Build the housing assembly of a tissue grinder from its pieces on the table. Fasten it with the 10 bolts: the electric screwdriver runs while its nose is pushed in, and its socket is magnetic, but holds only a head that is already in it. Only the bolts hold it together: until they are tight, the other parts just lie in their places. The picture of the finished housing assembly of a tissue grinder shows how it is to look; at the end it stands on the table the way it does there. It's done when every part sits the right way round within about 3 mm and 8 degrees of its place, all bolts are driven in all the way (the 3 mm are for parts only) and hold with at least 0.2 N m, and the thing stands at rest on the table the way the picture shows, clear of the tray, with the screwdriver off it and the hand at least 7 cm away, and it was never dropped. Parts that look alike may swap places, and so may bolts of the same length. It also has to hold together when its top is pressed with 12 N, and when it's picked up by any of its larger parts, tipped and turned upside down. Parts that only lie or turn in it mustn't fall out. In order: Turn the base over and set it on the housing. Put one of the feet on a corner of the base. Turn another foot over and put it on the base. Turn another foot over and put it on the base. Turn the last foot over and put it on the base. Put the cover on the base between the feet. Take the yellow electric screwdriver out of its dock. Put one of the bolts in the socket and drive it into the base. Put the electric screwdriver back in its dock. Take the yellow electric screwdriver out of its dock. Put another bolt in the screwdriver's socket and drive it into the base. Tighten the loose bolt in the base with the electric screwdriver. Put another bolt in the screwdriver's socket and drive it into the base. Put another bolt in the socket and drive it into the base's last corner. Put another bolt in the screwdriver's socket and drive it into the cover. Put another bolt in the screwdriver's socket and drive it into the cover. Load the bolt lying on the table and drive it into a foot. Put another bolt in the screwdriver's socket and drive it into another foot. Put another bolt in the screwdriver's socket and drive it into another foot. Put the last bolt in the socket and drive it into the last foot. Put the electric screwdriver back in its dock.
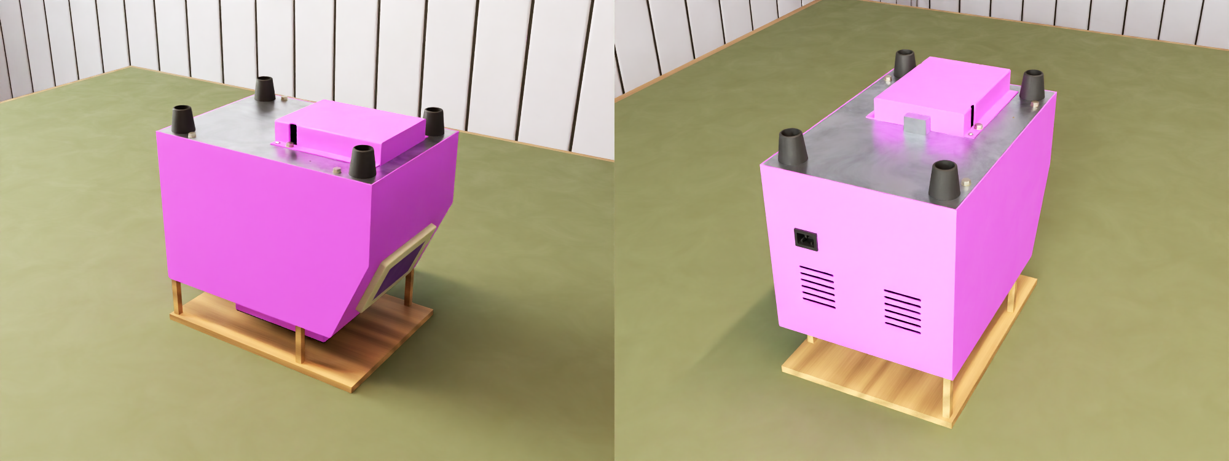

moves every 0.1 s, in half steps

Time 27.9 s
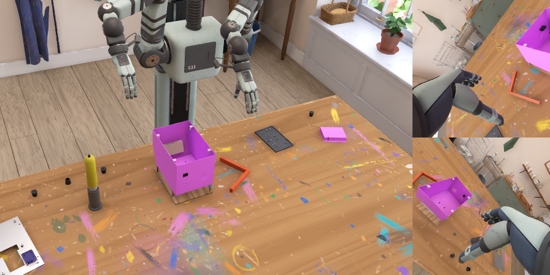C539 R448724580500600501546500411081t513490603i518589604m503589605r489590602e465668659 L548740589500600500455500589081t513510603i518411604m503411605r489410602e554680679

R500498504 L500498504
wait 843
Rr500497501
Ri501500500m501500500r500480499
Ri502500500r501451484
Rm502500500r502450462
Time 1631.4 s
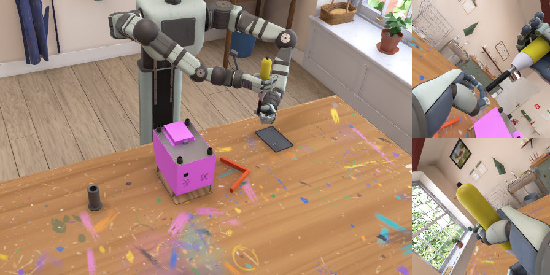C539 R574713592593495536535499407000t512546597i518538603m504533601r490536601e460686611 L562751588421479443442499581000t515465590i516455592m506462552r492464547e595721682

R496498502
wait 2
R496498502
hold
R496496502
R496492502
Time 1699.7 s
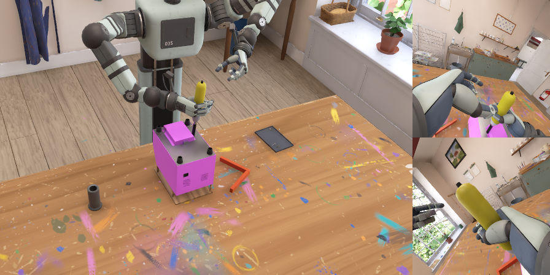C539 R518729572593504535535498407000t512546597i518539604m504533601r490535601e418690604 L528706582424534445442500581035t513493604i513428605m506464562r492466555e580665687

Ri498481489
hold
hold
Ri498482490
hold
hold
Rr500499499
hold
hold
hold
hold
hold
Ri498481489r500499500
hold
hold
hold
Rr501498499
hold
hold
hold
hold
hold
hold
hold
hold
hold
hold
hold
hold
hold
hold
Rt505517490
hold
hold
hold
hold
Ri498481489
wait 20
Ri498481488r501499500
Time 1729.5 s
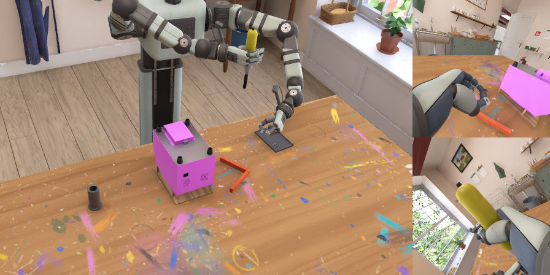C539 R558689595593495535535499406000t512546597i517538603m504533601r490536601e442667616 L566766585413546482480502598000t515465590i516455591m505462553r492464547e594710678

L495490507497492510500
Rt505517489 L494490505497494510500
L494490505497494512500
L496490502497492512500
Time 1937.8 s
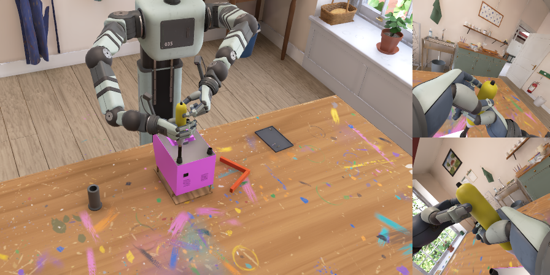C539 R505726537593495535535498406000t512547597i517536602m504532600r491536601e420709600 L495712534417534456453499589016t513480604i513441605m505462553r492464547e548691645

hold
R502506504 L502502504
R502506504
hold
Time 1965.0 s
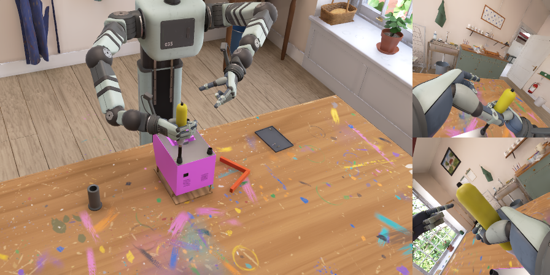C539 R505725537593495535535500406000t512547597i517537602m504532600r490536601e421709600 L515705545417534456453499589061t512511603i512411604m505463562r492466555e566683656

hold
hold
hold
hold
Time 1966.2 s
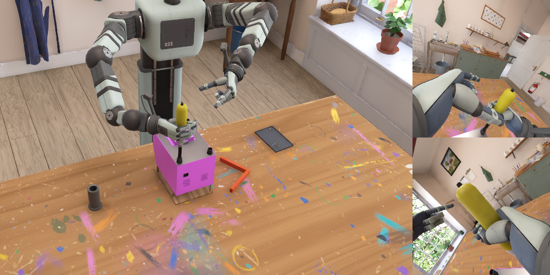C539 R505725537593495535535500406000t512547597i517537602m504532600r490536601e421709600 L515705545417534456453499589061t512511603i512411604m505463562r492466555e566683656

hold
hold
hold
hold
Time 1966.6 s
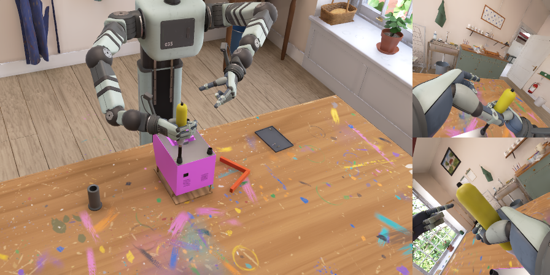C539 R505725537593495535535500406000t512547597i517537602m504532600r490536601e421709600 L515705545417534456453499589061t512511603i512411604m505463562r492466555e566683656

hold
Lt500497501
R501494506 L505502510500498498500t500491501i500504501
R501490506i498487493 L510508517502494496500t500489497i500507501
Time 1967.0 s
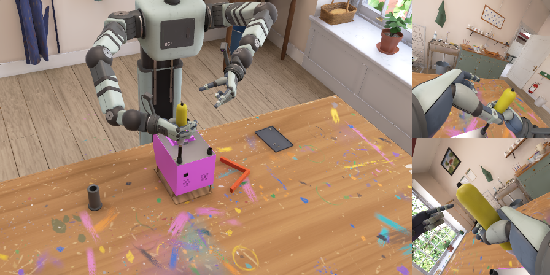C539 R505725537593495535535500406000t511547597i517537602m504532600r490536601e420708600 L515705545417534456453500588057t512507604i513412604m505463562r492466555e566683656

R501484506 L519516530503490492500t500488491i500509498e520494514
R503478506 L527528545507484487500t500489488i500509493
R503474506 L536540558510478485500t501490490i500509490
R501474506 L544548568512474483500t501490494i500509489
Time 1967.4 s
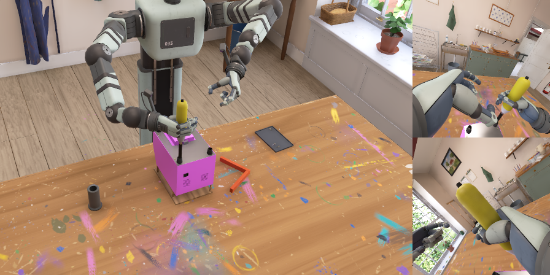C539 R505722537593495535535500406000t512547597i518537602m504533600r490536601e420706600 L521712553426543449443500582034t513492593i513426598m505463562r492466555e571679662

R498476504 L548552571514472480500t501490497i501509493
R500482504 L548554573514470480500t501491499i501510497
R500490504i498486492 L548554573516470482500t501491500i501510500
L548554571518470482500t501493500i501511500
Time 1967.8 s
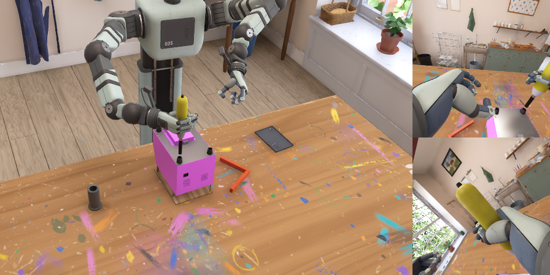C539 R505719537593495535535500406000t512547597i517537602m504533600r490536601e420704601 L532724568445558440427501568017t514480591i514438592m505463562r492466555e575674669

L548554569518472482500i501510500
L546556569518472484500t500496500i501505500
L546556569521470486500t500498500i500501500
L548556569521470486500t500499498i501507497m500500499r500500499e480496484
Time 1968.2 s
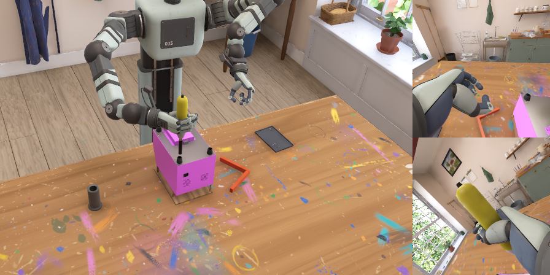C539 R505719537593495535535500406000t511547597i517537602m504532600r490536601e420704601 L542735581463570439416502553007t515475591i515447592m505463562r492466555e572670670

L548556569521470486500t501491495i503515493m500500497r500500497
L546556569523470487500t502483491i504519488
L545556568523470489500i502512493m500500497r500500498
L545558568523472489500t499504503i498490505m500500503r500500503e459494474
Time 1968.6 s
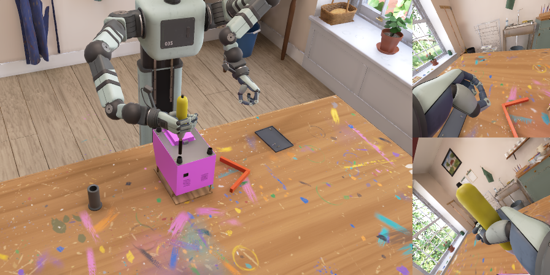C539 R505719537593495535535500406000t511547597i517537602m504532600r490536601e420704601 L554749597485583446405504532000t515467587i517458587m505463559r492466553e568669667

L545558568523472491500r500500503e447486474
L545556566523470491500t500506503i499492504m500500502e457496472
L547556565523470493500m500500501e465508472
L549556567524472495500i499499500
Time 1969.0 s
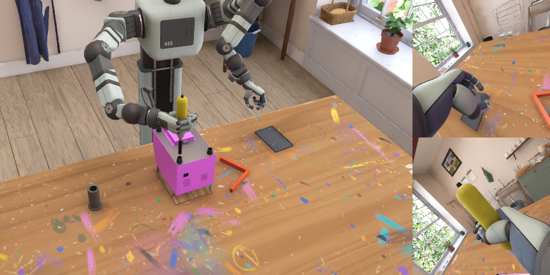C539 R505719537593495535535500406000t511547597i517537602m504532600r490536601e420704601 L565763611501592460401506512003t515472590i516449592m505463562r492466555e558668661

L551554567524472495500
L551558567526472497500
L549558567524472499500e495530476
L550558569524472499500
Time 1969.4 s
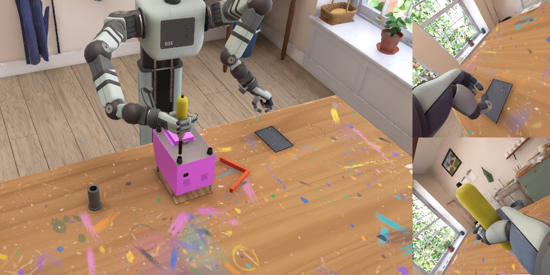C539 R506719537593495535535500406000t511547597i517537602m504532600r490536601e420704601 L576775626509597479401507492004t515473590i515449591m506463562r492466555e559674657

L549556565524472499500
L549558563522474502500
L544560556520478502500
L533560545516482502500
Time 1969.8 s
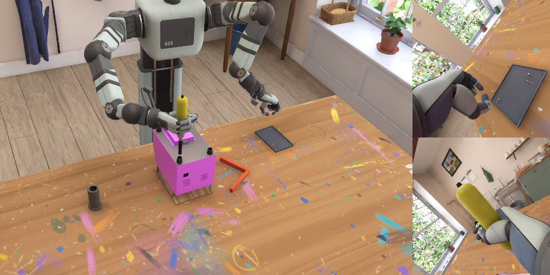C539 R505719537593495535535500406000t511547597i517537602m504532600r490536601e420704601 L586788639510599497404509475004t515473590i515449591m506463562r492466555e563684654

L522556532510488501500
L512550517504494500500
L505540508502498500500
L500526504
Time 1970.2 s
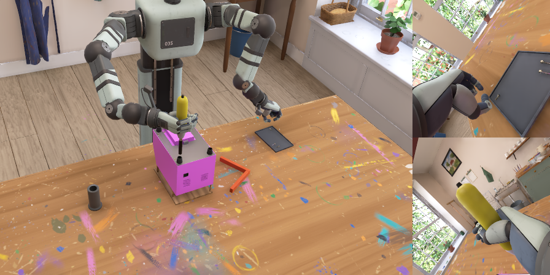C539 R505719537593495535535500406000t511547597i517537602m504532600r490536601e420704601 L589799643510599503405510470004t515473590i515449591m506463562r492466555e565694651

L498514502
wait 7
Rr500499500
hold
hold
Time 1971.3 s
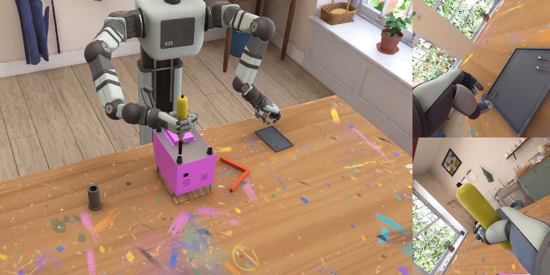C539 R505719537593495535535500406000t512547597i518537602m504533600r490537601e420704601 L589801643510599503405510470004t515473590i515449591m506463562r492466555e564695650

Ri498487493
Rr501498499
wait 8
Rr500498498
hold
Rr500499499 L500500504
Rr500501500 L500504504
L500508502
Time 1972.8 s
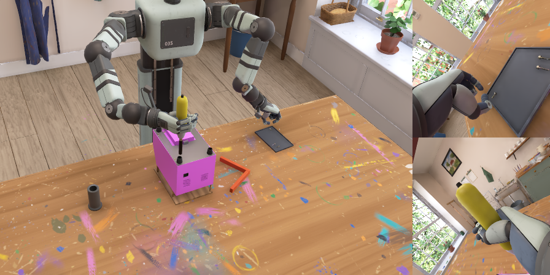C539 R505719537593495535535500406000t512547597i518537603m504533600r490537600e420704601 L589802644510599503405510470004t515473590i515449591m506463562r492466555e565696650

L502516502500498500500
L504524502
L502528502500498500500
L500526502498498500500
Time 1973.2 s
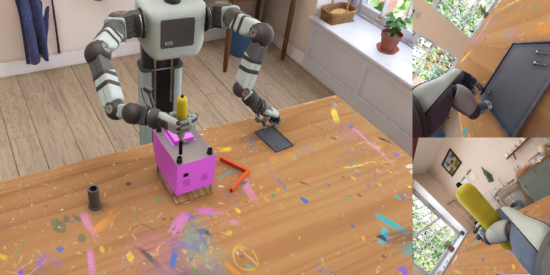C539 R505719537593495535535500406000t512547597i518537603m504533600r490538600e420704601 L590807643510599503406510468004t515473590i515449591m506463562r492466555e564700649

Ri498486492 L498520504
L500512502
L500508502
hold
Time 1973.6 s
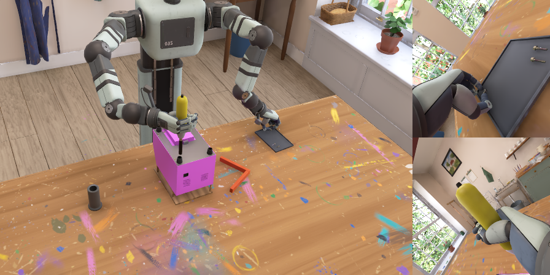C539 R505719537593495535535500406000t511547597i517537602m504533600r490538600e420704601 L590810643510599503406510468004t515472590i515449591m506463562r492466555e564703649

hold
L500504502
Lt499501501
Lt499501502i500500501
hold
hold
hold
Lt499502502
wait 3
Lt500503502
hold
hold
Li500499499
Li500500499
R505494508 Lt500501500i500501499
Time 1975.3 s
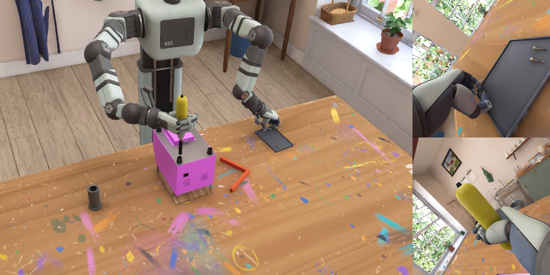C539 R505719537593495535535500406000t511547597i517537602m504533600r490538600e420704601 L590810643510599503406510468003t515472590i515449591m506463562r492466555e564703649

R507492513r500500501 L500506504t500498499i500504499m500500499r500500499
R516488520 Lt501495498i501506498m500500497r500500497
R525484529r500499500
R534478539r500497499 Lt500497500m500500497r500500498
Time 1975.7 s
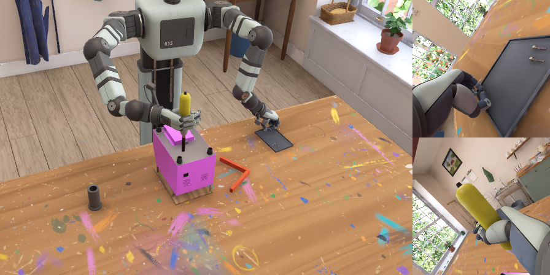C539 R507718539593495535535500406000t511547597i517537602m504533600r490539602e419700601 L590810643510599503406510468000t515469588i516453590m506463560r492466554e564703649

R539476544 L498502504500500500500t500497500i501503500m500500497r500500498
R541476548 Lr500500498
R541476548 Lt500497499i500503499m500500497r500500498
R541476546 Lt500497499i500504499r500500498
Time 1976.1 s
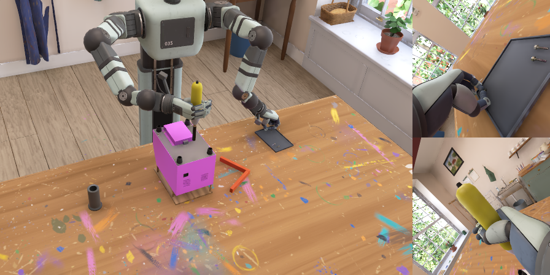C539 R517712549593495535535500406000t511547597i517537602m504533600r490537601e420692603 L590810643510599503406511468000t516466589i516454590m506463557r492466551e564703648

R539476546 Lm500500498r500500498
R539474548 Lm500500498r500499498
R542472550 Lt500496498i501505498m500500498r500499498
R541474548 Lm500499498
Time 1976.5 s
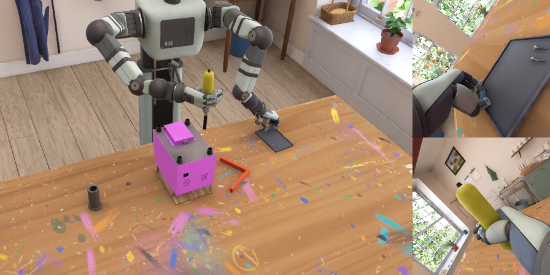C539 R526707559593495535535500406000t511547597i517537602m504533600r490537601e422686605 L590810643510599503406511468000t515466589i516455590m506463554r492465548e564703648

R541476546 Lr500499499
R541476546 Lt500496499
R541474546
R541474546
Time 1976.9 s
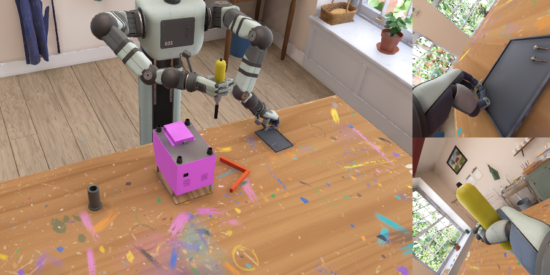C539 R535703568593495535535500406000t511547597i517537602m504533600r490537601e426680607 L590810643510599503406511468000t515466589i516455591m506462553r492464547e564703648

R541476546
R541476548
R541474548
R539476546
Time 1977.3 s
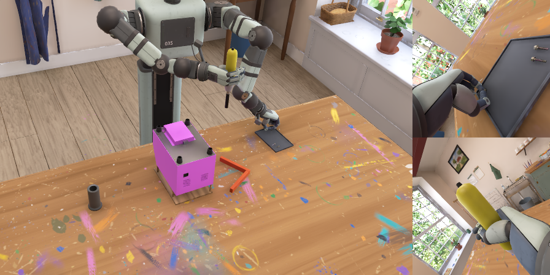C539 R544698578593495535535500406000t511547597i517537602m504533600r490537601e432675609 L590810643510599503406511468000t515466589i516455591m506462553r492464547e564703648

R541476544 L498502502
R541476546
R539476546
R535476545
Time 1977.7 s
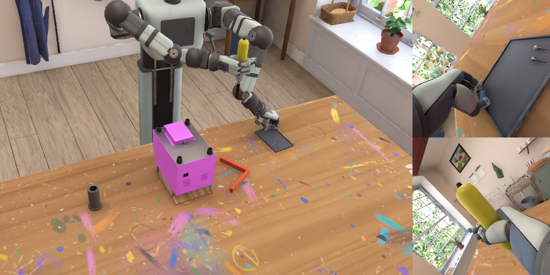C539 R553693587593495535535500406000t511547597i517537602m504533600r490537601e438671612 L590810643510599503406511468000t515466589i516455591m506462553r492464547e564703648

R530480539 L498500502i501505497
R523484530
R516488520
R507492511 L498500500
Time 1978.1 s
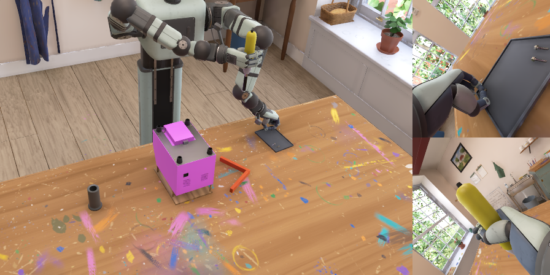C539 R558690594593495535535500406000t511547597i517537602m504533600r490537601e442668615 L590810644510599503406510468000t515466589i516455591m506462553r492464547e564703648

hold
L498498500
L498496500
Rt505515491 L498494502
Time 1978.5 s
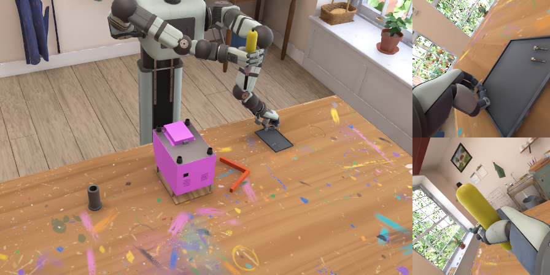C539 R559690594593495535535500406000t511547597i517537602m504533600r490537601e442668615 L590810643510599503406510468000t515466589i516455591m506462553r492464547e564703649

L498492502
L498486502
Rr501498499 L498480502
L498476502
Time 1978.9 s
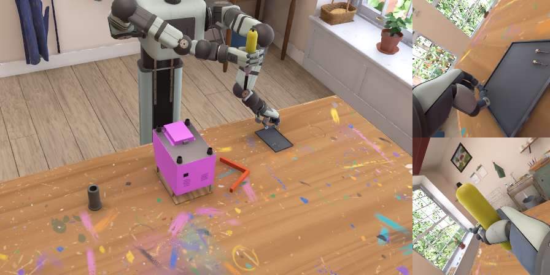C539 R559690594593495535535500406000t511547597i517537602m504533600r490537601e442668615 L590807643510599503406510468000t515466589i516455591m506462553r492464547e564701649

L498472502
L496478502
L498488502
hold
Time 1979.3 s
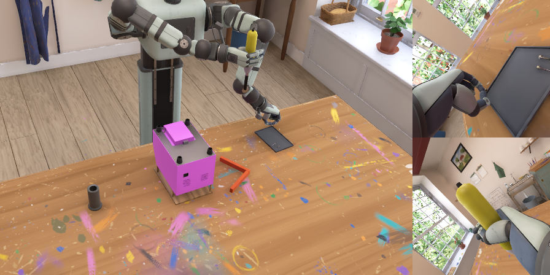C539 R559690594593495535535500406000t511547597i517537602m504533600r490537601e442668615 L590803643510599503406510468000t515466589i516455591m506462553r492464547e564697650

hold
hold
hold
Lt501497499
hold
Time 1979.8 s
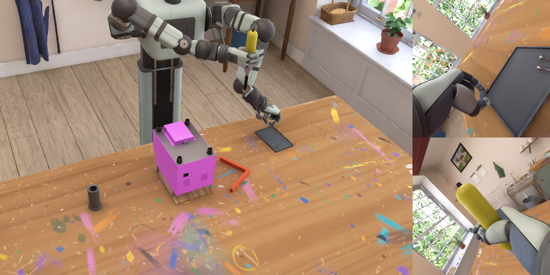C539 R559690594593495535535500406000t511547597i517537602m504533600r490537601e442668615 L590803643510599503406510468000t515466589i516455591m506462553r492464547e564697650

hold
hold
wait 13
L498494502
L498486502
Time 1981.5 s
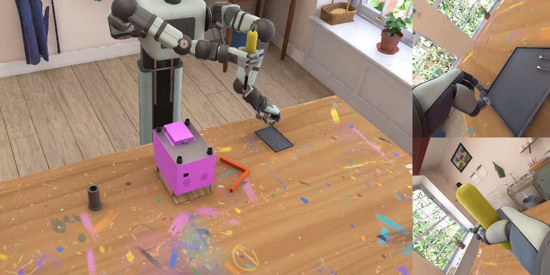C539 R559690594593495535535500406000t511547597i517537602m504533600r490537601e442668615 L590803643510599503406510468000t515466590i516455591m506462553r492464547e564697650

L496474502500502500500
L496458500500506500500
L496450500500510500500
L496452498500518500500
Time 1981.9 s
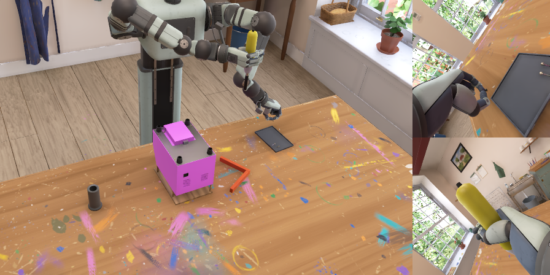C539 R559690594593495535535500406000t511547597i517537602m504533600r490537601e442668615 L589795643510599503405510472000t515466590i516455591m506462553r492464547e565689652

L494462497500528500500
L494476497500534498500
L496486496500538498500
L495492494500542500500e511490513
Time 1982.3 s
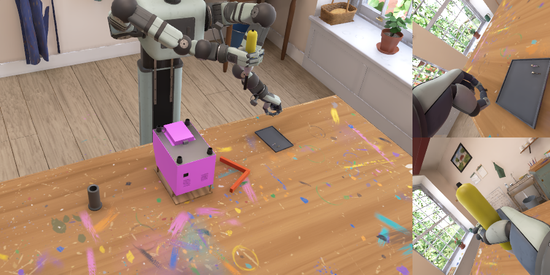C539 R559690594593495535535500406000t511547597i517537602m504533600r490537601e442668615 L589790642511599500401511492000t515466590i516455591m506462553r492464547e564683655

L495494494500542500500
R498496504 L496494496500538500500
L496492496500534500500
L496494496498532500500
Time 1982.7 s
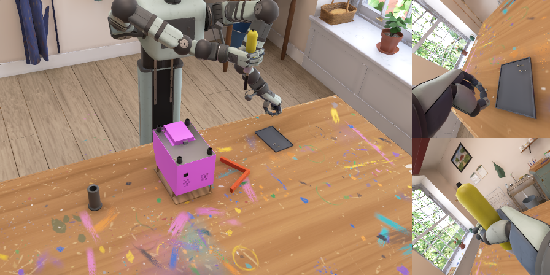C539 R559690594593495535535500406000t511547597i517537602m504533600r490537601e442668615 L588789641510599498403511522000t515466590i516455591m506462553r492464547e567680658

L496496496498530500500
L496494496500528500500t501497499
L496494496500526500500
Rt506515492 L496494498500526500500
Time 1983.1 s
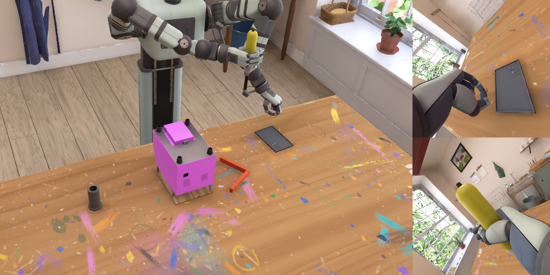C539 R559690594593495535535500406000t511547597i517537602m504533600r490537601e442668615 L587788639509599495411511545000t515466590i516455591m506462553r492464547e571678662

L496494498500526500500
L496496498500528500500
Rt506515491 L496496496498528500500
L496494496500526500500
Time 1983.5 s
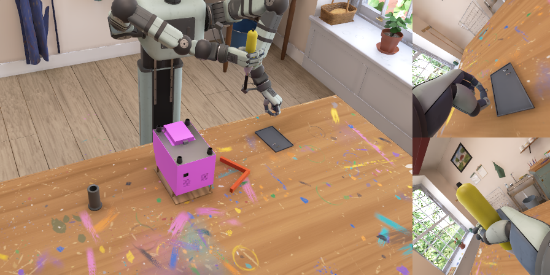C539 R559690594593495535535500406000t511547597i517537602m504532600r490537601e442668615 L587787638508599493422511562000t515466590i516455591m506462553r492464547e578677671

L496494498500526500500
L496496498500524500500
L496496498500524500500
L496494496500524500500
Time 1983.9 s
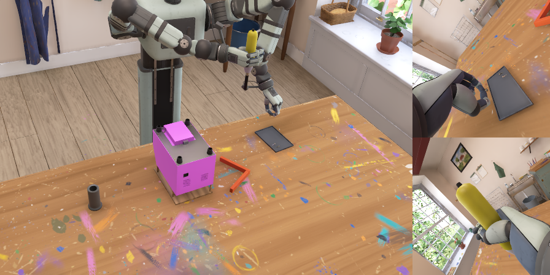C539 R559690594593495535535500406000t511547597i517537602m504532600r490537601e442668615 L587786638507599491434511575000t516466590i516455591m506462553r492464547e585676681

L496494496500522500500t501496499i501506497e529508547
L496494496500522500500
L496496498500524500500t501496498
L496496498498524500500
